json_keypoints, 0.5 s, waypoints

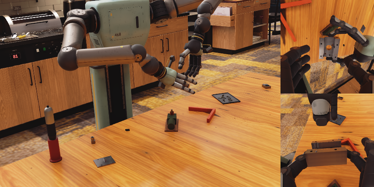R 479 68 158, -22 78 -59, 96 29 3, 63, tips 0 -42 145, 23 78 145, 0 38 146, -23 86 142. L 461 125 216, 15 -56 -82, 21 -79 58, 74, tips 0 47 145, 23 -45 147, 0 -45 147, -23 -45 146. Base. Camera 1766 -872 660, -82 47 -32, 51 86 -6
{"right": {"points": [505.1, -25.8, 227.9, 439.5, 56.2, 156.5, 518.8, 79.8, 158.7], "thumb": [0.0, -42.1, 144.7], "index": [23.0, 77.9, 144.9], "middle": [0.0, 38.4, 146.0], "ring": [-23.0, 86.2, 141.8]}, "left": {"points": [443.2, 192.1, 313.9, 470.8, 88.2, 242.9, 450.9, 162.1, 188.8], "thumb": [0.0, 46.7, 145.2], "index": [23.0, -44.6, 146.5], "middle": [0.0, -44.8, 146.6], "ring": [-23.0, -44.6, 146.5]}, "base": [0.0, 0.0, 0.000]}

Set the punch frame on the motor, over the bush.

{"right": {"points": [498.8, -10.7, 244.1, 440.3, 75.7, 175.8, 505.8, 93.3, 175.6], "thumb": [0.0, -11.2, 137.7], "index": [23.0, 77.6, 145.1], "middle": [0.0, -5.7, 131.0], "ring": [-23.0, 86.4, 141.6]}, "left": {"points": [443.2, 191.9, 314.0, 470.8, 87.9, 243.1, 450.8, 162.2, 188.8], "thumb": [0.0, 47.1, 145.2], "index": [23.0, -44.9, 146.5], "middle": [0.0, -45.2, 146.6], "ring": [-23.0, -44.9, 146.5]}, "base": [0.0, -0.1, -0.001]}
